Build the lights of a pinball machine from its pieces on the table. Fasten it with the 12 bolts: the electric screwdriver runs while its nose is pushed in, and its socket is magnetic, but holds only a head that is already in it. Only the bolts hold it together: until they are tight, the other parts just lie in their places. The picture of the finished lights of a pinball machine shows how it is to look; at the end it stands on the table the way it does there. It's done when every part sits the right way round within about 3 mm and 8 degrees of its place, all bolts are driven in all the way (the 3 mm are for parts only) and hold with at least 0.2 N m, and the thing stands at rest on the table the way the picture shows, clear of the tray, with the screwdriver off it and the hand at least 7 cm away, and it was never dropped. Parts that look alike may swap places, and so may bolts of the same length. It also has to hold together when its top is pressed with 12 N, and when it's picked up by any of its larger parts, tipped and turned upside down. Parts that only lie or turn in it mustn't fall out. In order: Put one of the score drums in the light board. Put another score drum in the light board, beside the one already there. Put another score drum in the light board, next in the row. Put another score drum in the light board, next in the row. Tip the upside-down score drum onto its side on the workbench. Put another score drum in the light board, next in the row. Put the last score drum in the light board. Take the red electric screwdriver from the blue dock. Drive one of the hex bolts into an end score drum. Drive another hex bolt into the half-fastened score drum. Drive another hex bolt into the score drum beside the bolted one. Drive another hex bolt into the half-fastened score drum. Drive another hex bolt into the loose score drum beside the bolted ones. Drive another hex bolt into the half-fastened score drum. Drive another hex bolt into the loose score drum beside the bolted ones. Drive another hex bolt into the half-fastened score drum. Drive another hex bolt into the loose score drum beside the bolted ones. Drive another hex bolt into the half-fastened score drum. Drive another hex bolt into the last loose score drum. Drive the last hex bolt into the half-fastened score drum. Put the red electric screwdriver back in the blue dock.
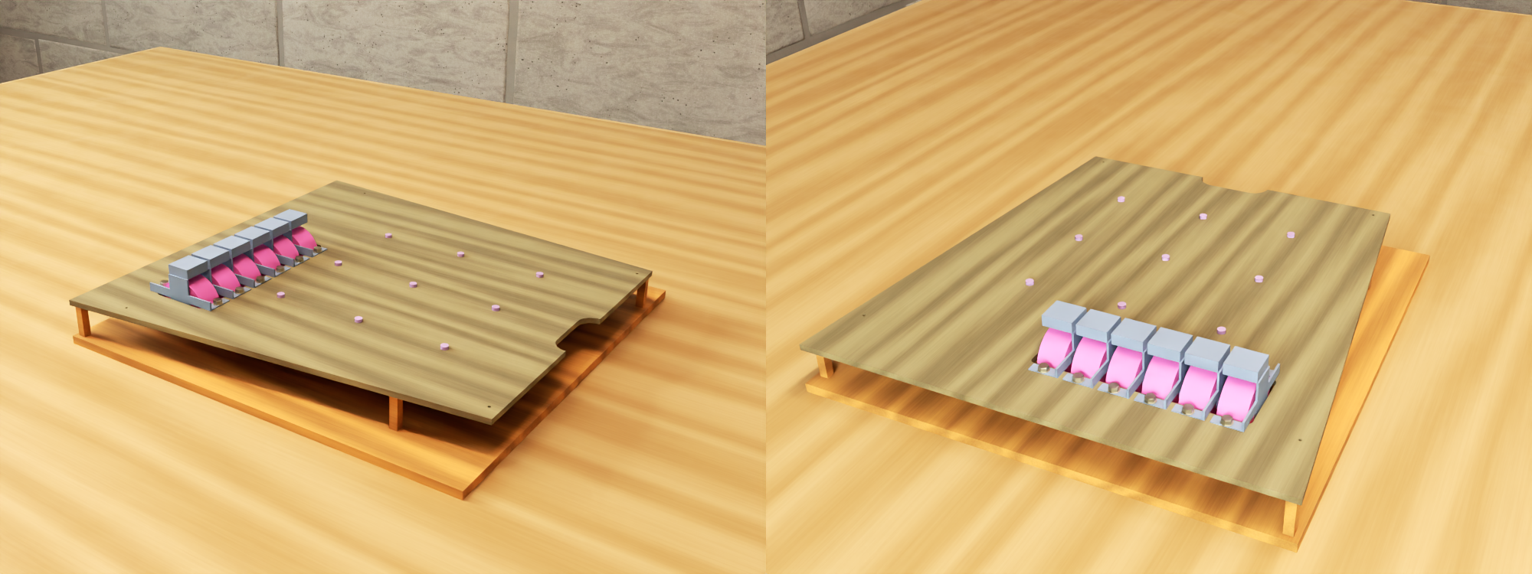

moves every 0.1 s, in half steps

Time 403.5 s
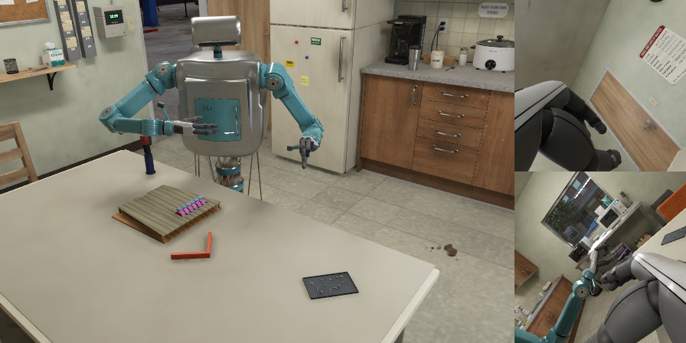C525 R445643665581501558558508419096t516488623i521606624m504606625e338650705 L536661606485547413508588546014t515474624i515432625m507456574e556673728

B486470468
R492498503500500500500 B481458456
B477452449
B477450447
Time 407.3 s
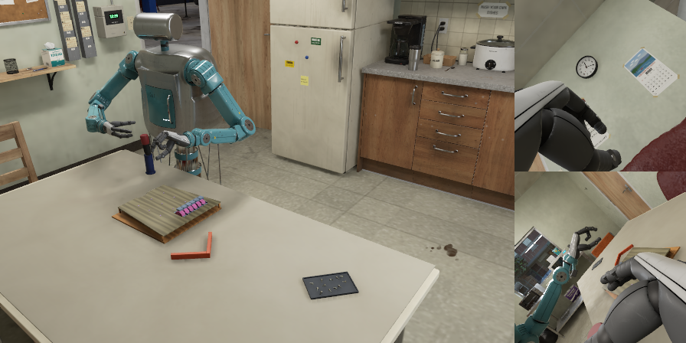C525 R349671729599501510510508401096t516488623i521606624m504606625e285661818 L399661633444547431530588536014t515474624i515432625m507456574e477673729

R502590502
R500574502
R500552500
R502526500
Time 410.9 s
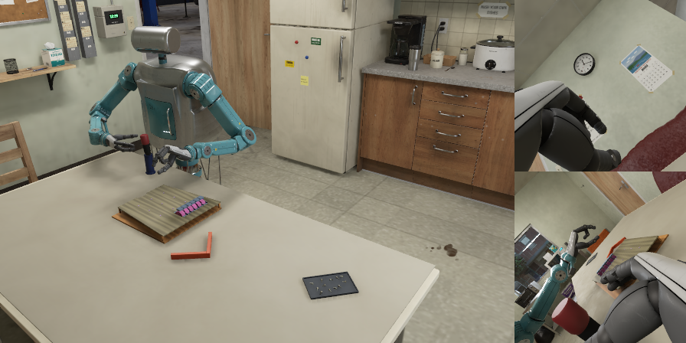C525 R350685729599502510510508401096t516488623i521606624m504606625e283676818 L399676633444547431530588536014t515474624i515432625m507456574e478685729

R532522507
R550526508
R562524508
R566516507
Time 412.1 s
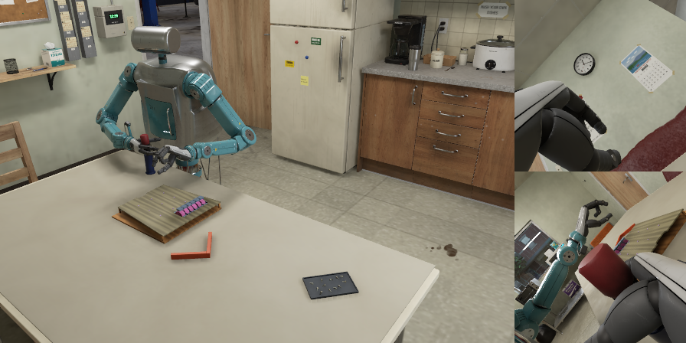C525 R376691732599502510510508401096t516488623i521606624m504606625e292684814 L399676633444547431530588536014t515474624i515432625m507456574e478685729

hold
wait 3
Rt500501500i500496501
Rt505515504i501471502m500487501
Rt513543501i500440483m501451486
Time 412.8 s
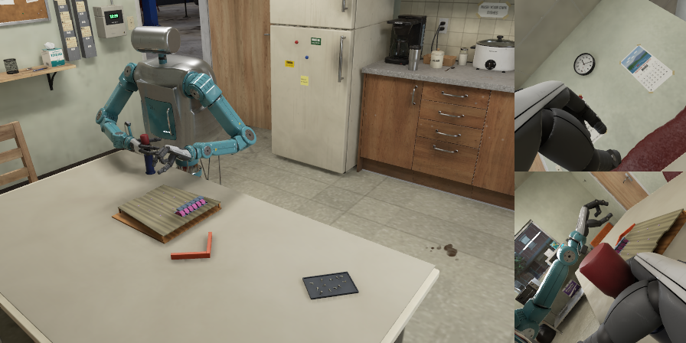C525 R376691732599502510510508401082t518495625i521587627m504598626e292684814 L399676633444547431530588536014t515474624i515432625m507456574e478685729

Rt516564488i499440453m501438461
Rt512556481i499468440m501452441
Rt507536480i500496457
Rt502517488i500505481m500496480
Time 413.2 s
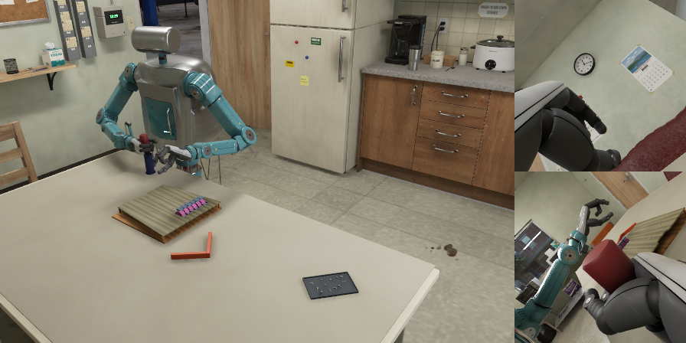C525 R377691732599502511510508401000t533558609i520538571m505538573e292684814 L399676633444547431530588536014t515474624i515432625m507456574e478685729

R493502497500502500500t503508492i500505490m500500493
Rt500507492i501506491m501501492
Rt498505495i501507490m501501491
Rt499503498i501507490m501502491
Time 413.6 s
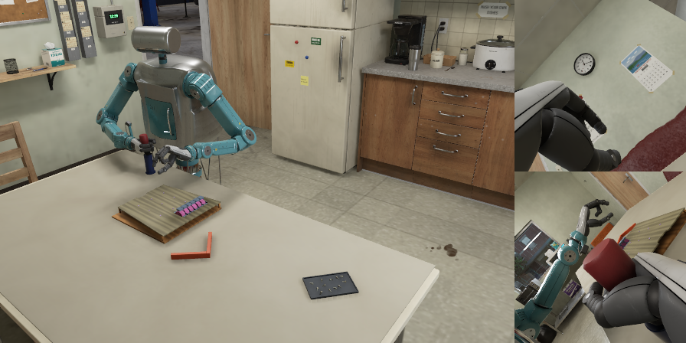C525 R377691732599501510510508401000t533562603i520538570m506538571e292684814 L399676633444547431530588536014t515474624i515432625m507456574e478685729

R491500497i501508489m500502490
R492490499m500502489
R492478499i501509489m500503490e479482493
R490468500t500503498i501510489m500504489
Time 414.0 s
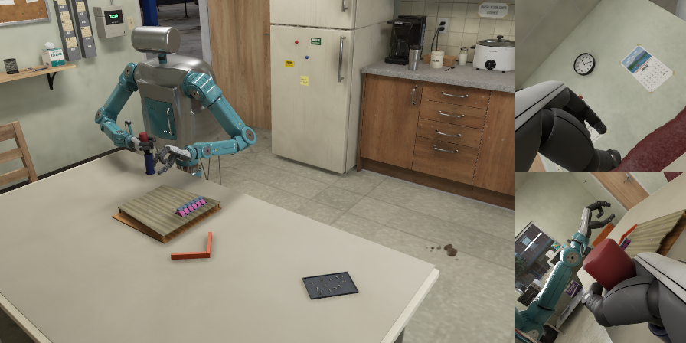C525 R377688732599501510510508401000t534562604i520537569m505537569e291683814 L399676633444547431530588536014t515474624i515432625m507456574e478685729

R490460500i501510489m500504489
R496448501i501510489m500505489
R498436498m501506489
R498430498
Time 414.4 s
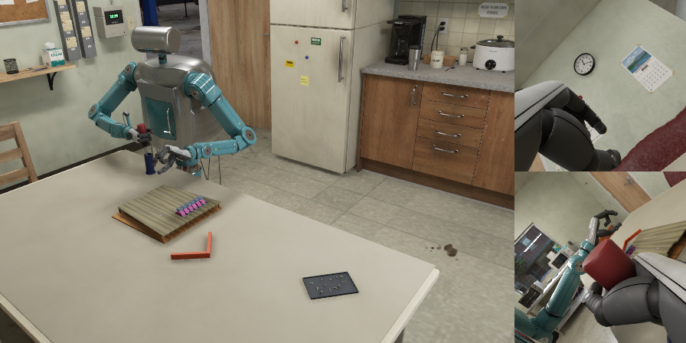C525 R376677732600501510510508401000t534562604i520537568m505537568e284677811 L399676633444547431530588536014t515474624i515432625m507456574e478685729

R498430498m501507489e451436462
R498436500
R500446500
R500466500
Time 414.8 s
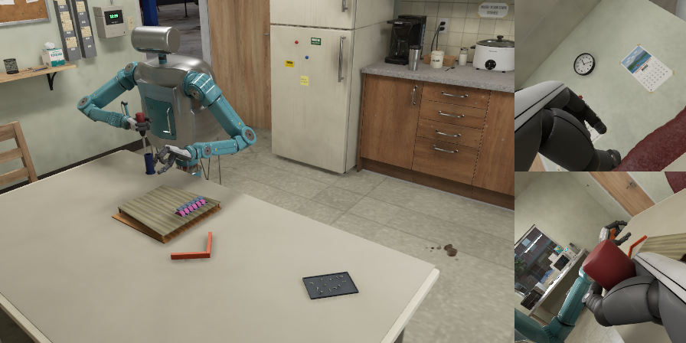C525 R376664732600501510510508401000t534562604i520537568m505537567e276665803 L399676633444547431530588536014t515474624i515432625m507456574e478685729

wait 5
Rm501507490
hold
hold
hold
hold
Rm501507491
hold
hold
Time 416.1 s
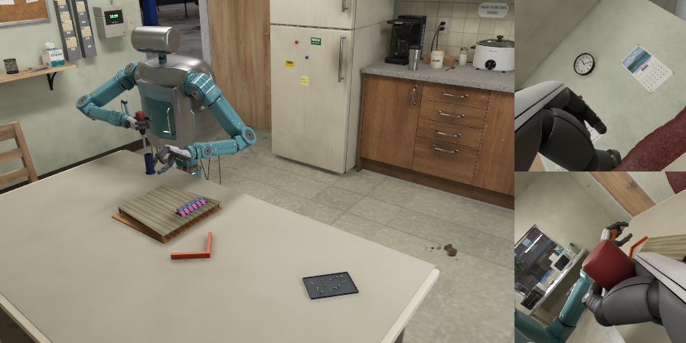C525 R376664732600501510510508401000t534562604i520537568m505537567e275663802 L399676633444547431530588536014t515474624i515432625m507456574e478685729

hold
hold
hold
hold
hold
Rm500507491
hold
hold
hold
hold
Ri502511490
hold
Rm501508491
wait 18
Re503508504
Re512524512
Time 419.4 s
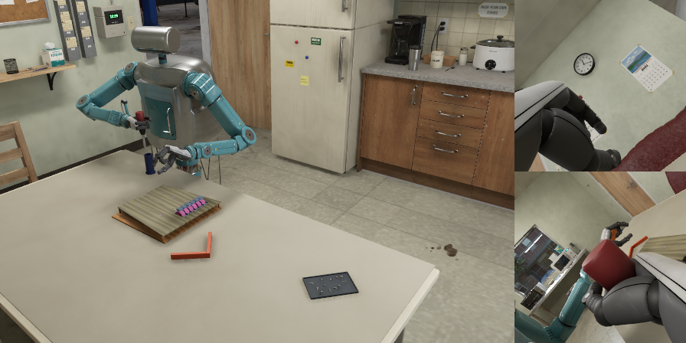C525 R376664732600501510510508401000t534562604i520537568m505537567e275664803 L399676633444547431530588536014t515474624i515432625m507456574e478685729

R500498500e519536519
Re526542522
Re533546525
Re539548524
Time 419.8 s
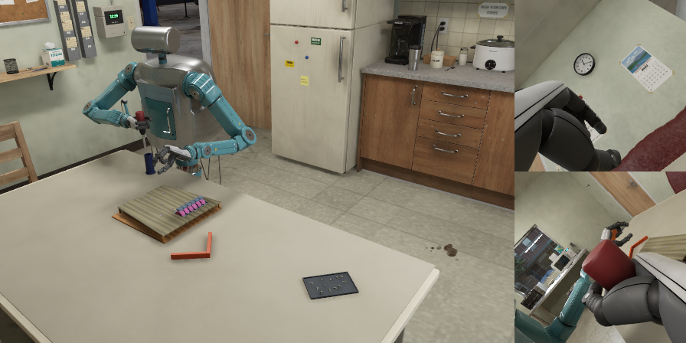C525 R376664732600501510510508401000t534562604i520537568m505537567e281673807 L399676633444547431530588536014t515474624i515432625m507456574e478685729

Re541548524
R498500498e529532515
hold
hold
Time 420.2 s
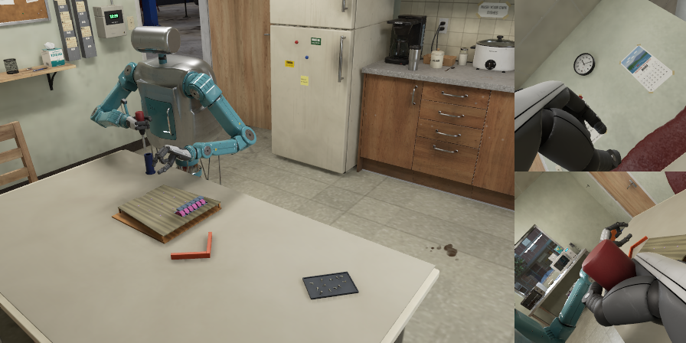C525 R376664732600501510510508401000t534562604i520537568m506537567e287679811 L399676633444547431530588536014t515474624i515432625m507456574e478685729

R502500500500500502500
hold
hold
hold
hold
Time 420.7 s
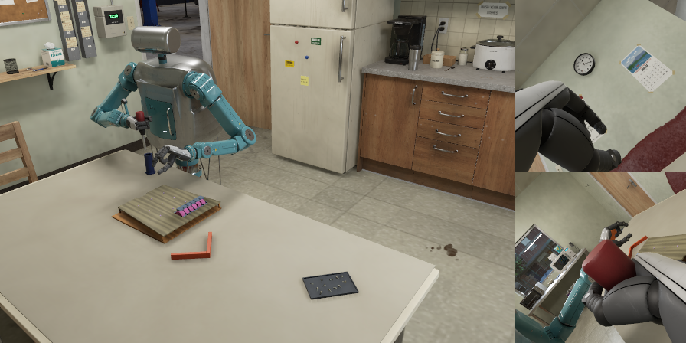C525 R376664732600501510510509401000t534562604i520537568m506537567e287679810 L399676633444547431530588536014t515474624i515432625m507456574e478685729

R496496501 L494502499502500502500
R486486502498504502500 L476512500512504502500
R470480505498508502500 L458524501523508504500
R442488506500512502500 L443530501530510507500
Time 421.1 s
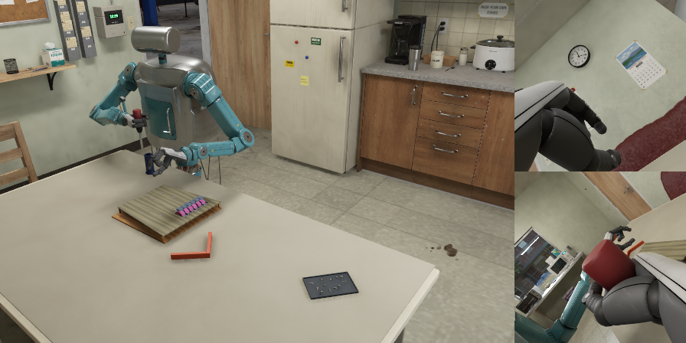C525 R372661733600502506506508400000t534562604i520537568m506537567e285678812 L392679633441553439529584545014t515474624i515432625m507456574e475686727

R418496508500516500500 L437534500532510509500
R406500508498520500500i501510489 L433536501534510508500
R406502508498520500500 L433536501534512506500
R408502507500520500500 L435536501534512506500
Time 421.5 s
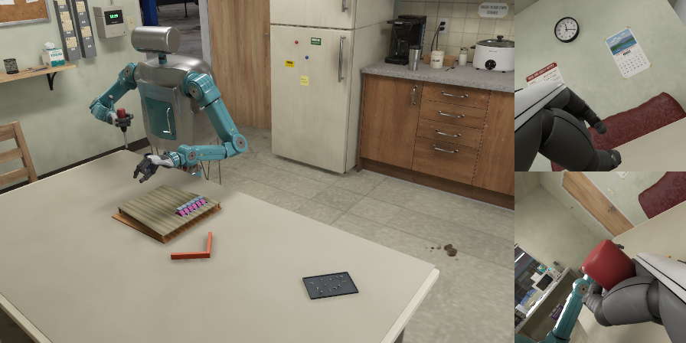C525 R352661734600502491491508401000t534562603i520537568m506537567e281671828 L378688634433562459529573562014t515474624i515432625m507456574e467690720

R408504507500520502500 L436534503534512506500
R406504506500520502500 L431526510533514505500
R406504506500520500500 L430520516533516503500
R408502506500520500500 L429512522533518501500
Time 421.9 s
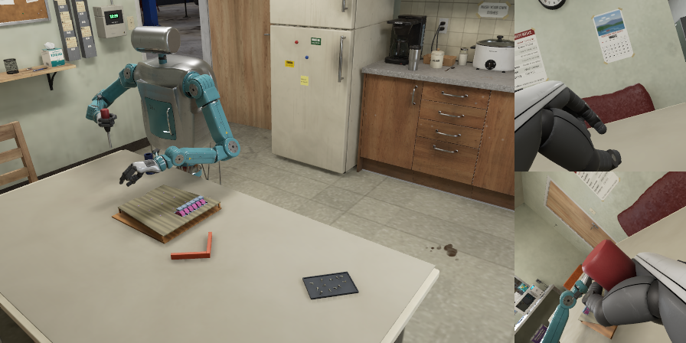C525 R332662735597502476476508403000t534562603i520537568m506537567e282666840 L362693638428567483535556575014t515474624i515432625m507456574e460691712

R408502507498520500500 L428506528530520499500
R406504506498520500500 L426506533530520497500
R410506505500518500500 L427506535530522495500
R425504503500516502500 L425504537530522495500
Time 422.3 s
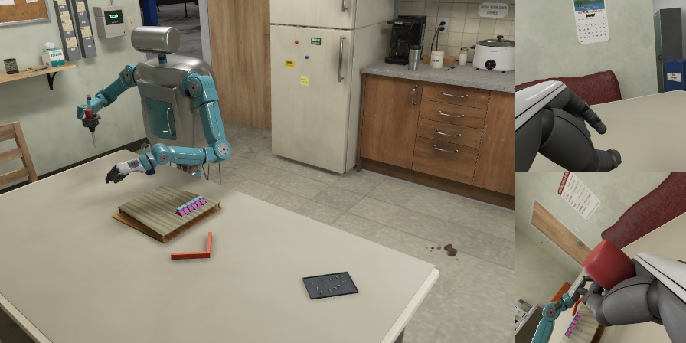C525 R312663736593502463463507407000t534562603i520537568m506537567e284664848 L347695646430570509548538579014t515474624i515432625m507456574e450690702

R446502503500512502500 L428502541528522495500
R472500501 L434500542527522491500
R492500501500502500500i502510490 L440496543524524488500
L447492546524524486500
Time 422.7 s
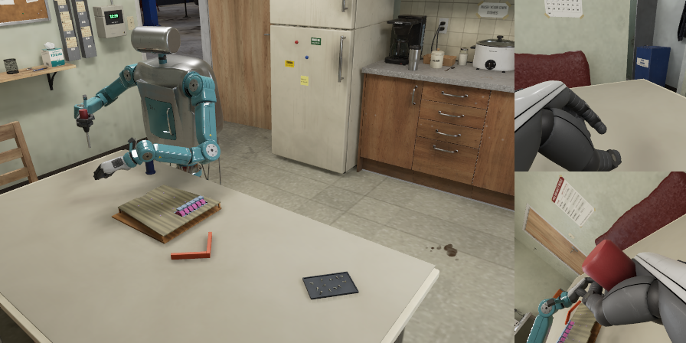C525 R307663736591502459459507409000t534562603i520537568m506537567e285663849 L333695656439571535563518575014t515474624i515432625m507456574e439687695

L453490548522524484500
L460488549519524483500
L462488549519524483500
L465488546519524481500
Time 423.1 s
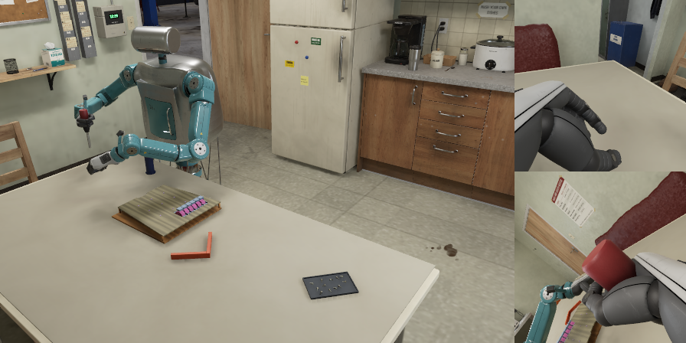C525 R307663736591502459459507409000t534562603i520537568m506537567e285663849 L325692668456571555577499564014t515474624i515432625m507456574e428682689

L469486546516524477500
L479484542514524475500
L488482539512522474500
L494478536509520472500
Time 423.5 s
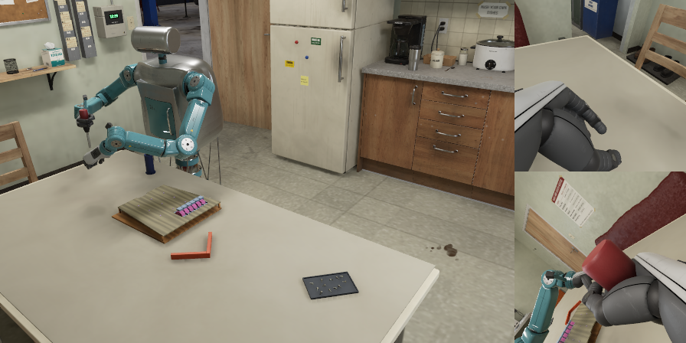C525 R307663736591502459459507409000t534562603i520537568m506537567e285663849 L322689677480571567584477549014t515474624i515432625m507456574e416675684

Rm500507491 L499476533507520470500
L503476530507520470500
L507476527505518471500
L506476525505518471500
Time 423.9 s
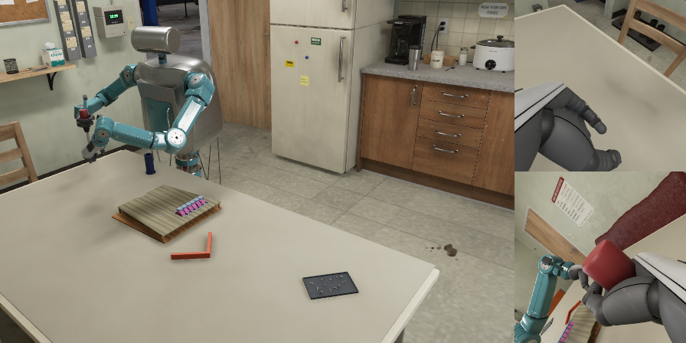C525 R307663736591502459459507409000t534562603i520537568m505537567e285663849 L324684684505570572583457536014t515474624i515432625m507456574e407667680

L505478519504516475500
L502488512
L501496504
L502500500500500500500
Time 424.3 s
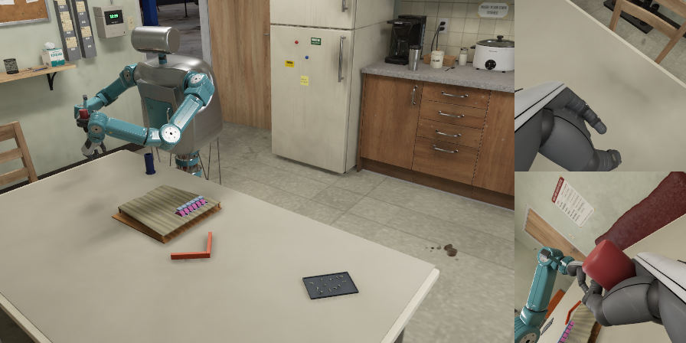C525 R307663736591502459459507409000t534562603i520537568m505537567e285663849 L325682686515568572581450530014t515474624i515432625m507456574e401662680

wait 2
Ri501511490
hold
B500503501
B501510502
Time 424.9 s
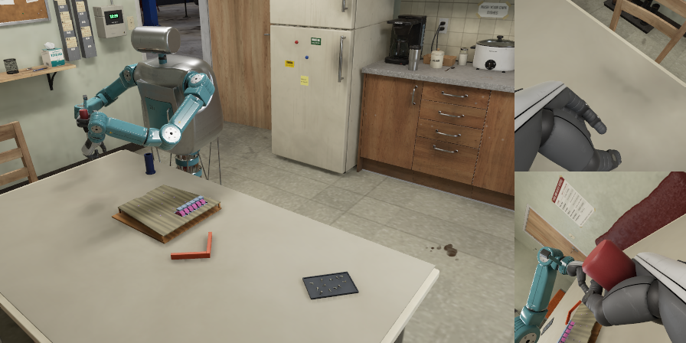C525 R308663735591502459459507409000t534563603i519537568m505537567e285663849 L325682685515568572581450531014t515474624i515432625m507456574e402662679

R502498498t500503498m501508492 B501520503
Rt500504498 L502500498 B502531505
Rt500504497 B502540507
Rt500504497i502510490 B503548508
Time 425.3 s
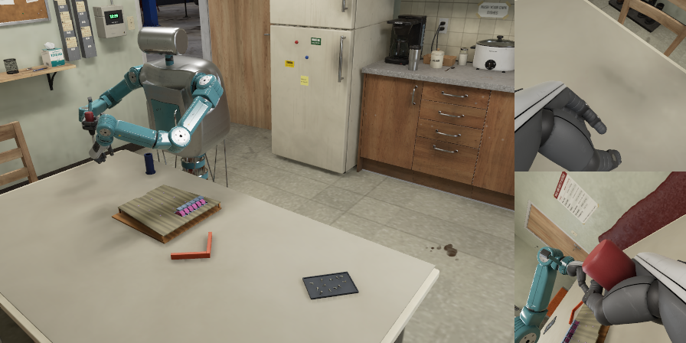C525 R320663724592502461461507408000t535564603i520537568m505537567e293663839 L338682674514568572580450532014t515474624i515432625m507456574e413662671

Rt500504497 B503554509
B503560510
Rt499502499 B503563511
B503565512
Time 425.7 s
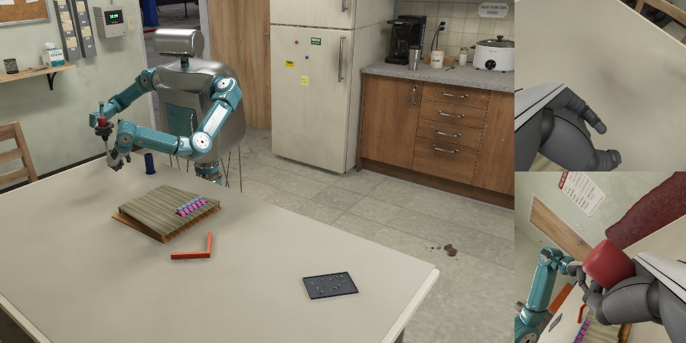C525 R342663703593502464464507407000t535564602i520537568m506537567e311663818 L362682654511568573579450535014t515474624i515432625m507456574e436662654

B503566512
Rm501507491 B503565511
B503562510
B503558510
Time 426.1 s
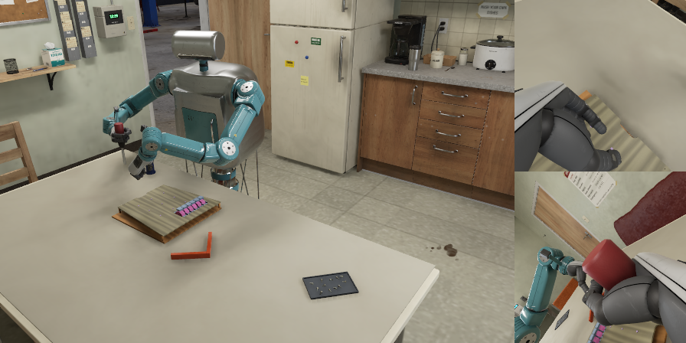C525 R367663682594502467467507406000t535563603i520537568m506537567e332663796 L388682634509568573578450537014t515474624i515432625m507456574e462662637

B503553509
B503546508
B502538507
Rm500507491 B502529505
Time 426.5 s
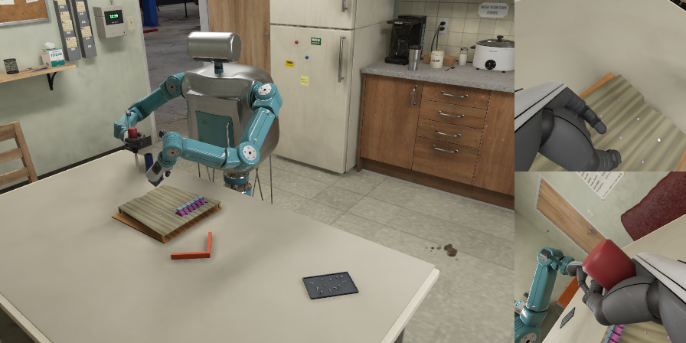C525 R384663668595502469469507405000t535563603i520537568m506537567e348663780 L407682621507568573577450539014t515474624i515432625m507456574e482662624

B501519503
B500509502
B501505501
B502510502
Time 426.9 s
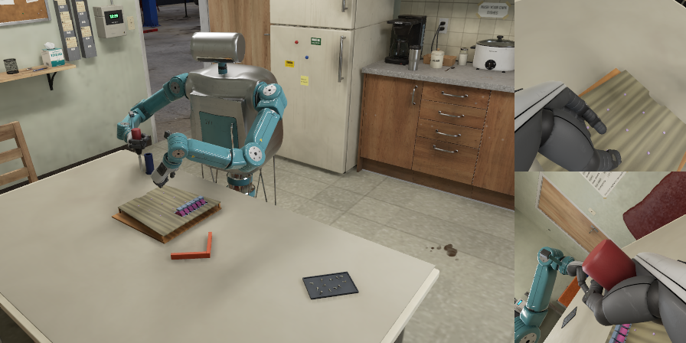C525 R387663666595502470470507405000t535563603i520537568m505537567e352663776 L410681618507568573577450540014t515474624i515432625m507456574e487662621

B504520503
B505531505
B507540507
B508548508
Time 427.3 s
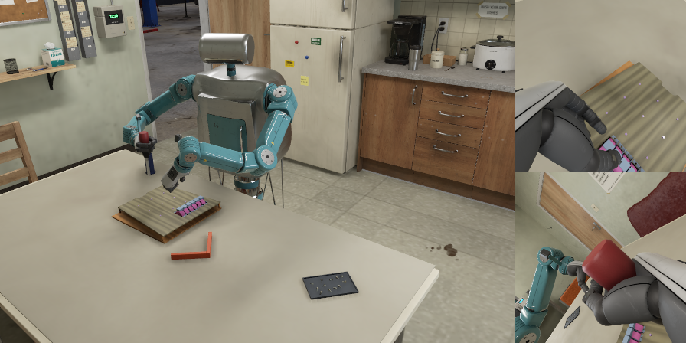C525 R399663654596502471471507404000t535563603i520537568m505537567e361663766 L423681607506568573576450541014t515474624i515432625m507456574e498662613

B509554509
B510559510
B511562511
B511565512
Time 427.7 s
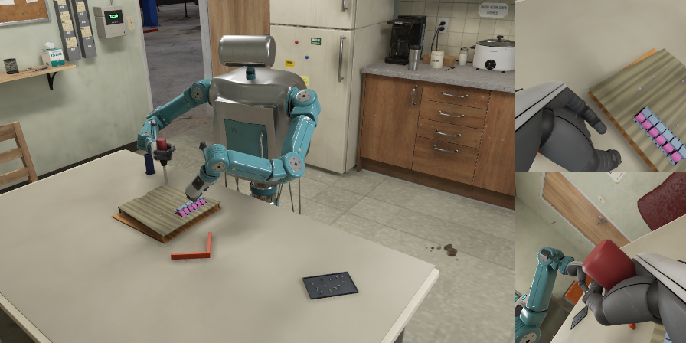C525 R422663634597502475474507404000t535563603i520537568m505537567e379663745 L448682587503568573575450543014t515474624i515432625m507456574e521662596

B511566512
B511564511
B511562510
B510558510
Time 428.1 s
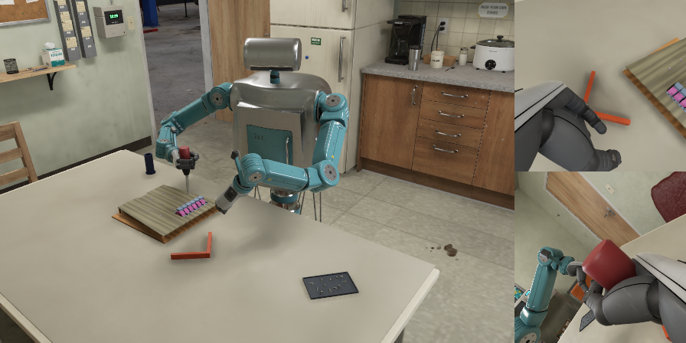C525 R447663613597502478478507403000t535563603i520537568m505537567e400663722 L474682567501568573573450546014t515474624i515432625m507456574e548662578

B509553510
B508547508
B507539507
B505530505
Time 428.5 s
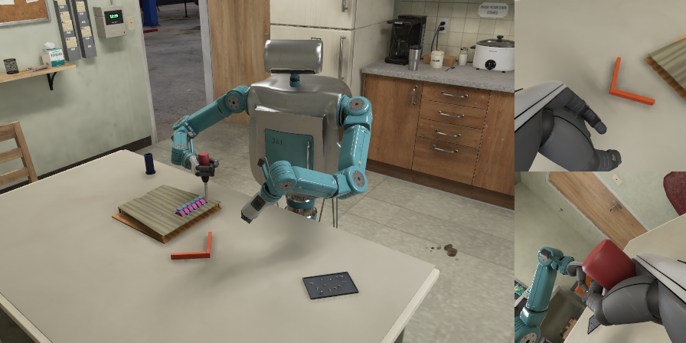C525 R465663599598502480480507402000t535563603i520537568m505537567e417663706 L493682554499568574572450548014t515474624i515432625m507456574e568662566

B504521504
B502512502
B501505501
R498500502 B502508501
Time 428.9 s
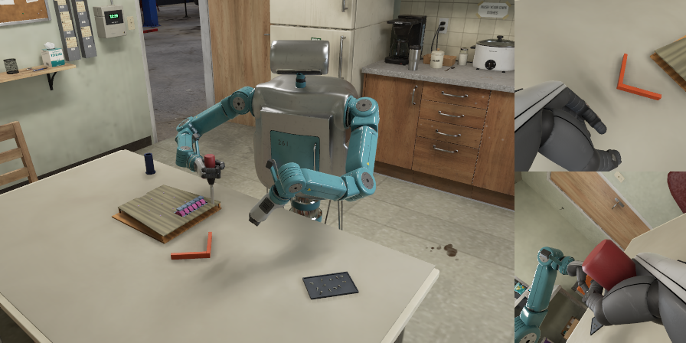C525 R469663596598502481481507402000t535563603i520537568m505537567e422663701 L498682551498568573572450548014t515474624i515432625m507456574e574662562

B505517503
B508527505
B511536507
B513545508
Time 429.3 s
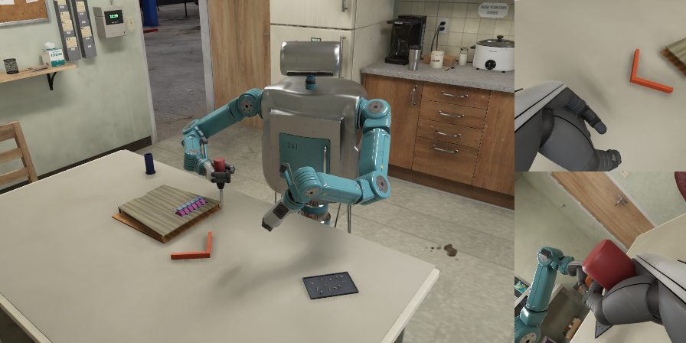C525 R480663585598502482482507402000t535563603i520537568m505537567e429663692 L510682541497568573571450549014t515474624i515432625m507456574e584662555

B515551509
B517556510
B518560511
B518563512
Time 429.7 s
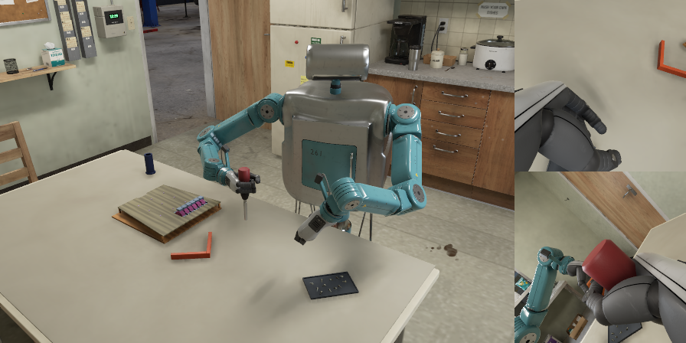C525 R500663568599502485485507401000t535563603i520537568m505537567e448663671 L530682525495568573570450551014t515474624i515432625m507456574e606662539

B518564512
B518563511
B518561511
B517558511
